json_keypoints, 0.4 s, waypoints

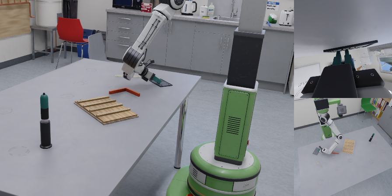R 451 -274 27, -58 -61 -54, 72 -70 0, 14. Base. Camera -172 1807 682, 30 -89 -34, -94 -34 7
{"arm": {"points": [521.5, -200.6, 91.4, 439.0, -261.7, 26.9, 463.5, -285.4, 27.0]}, "base": [0.0, 0.0, 0.000]}

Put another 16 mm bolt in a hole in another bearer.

{"arm": {"points": [520.4, -200.3, 86.9, 438.0, -261.4, 22.3, 462.5, -285.1, 22.5]}}
